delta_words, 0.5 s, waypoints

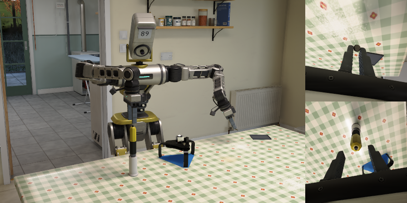R -91 431 1508, 1 100 0, -37 0 93, 50. L 483 599 1951, 45 89 -1, 4 -1 100, 14. Base. Camera 703, 0 23 97, 100 0 0

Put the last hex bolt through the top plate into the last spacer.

R right 0 L left 92 up 21 near 42 tipaway 3 cw 37 tipleft 8 close 13 B500500500
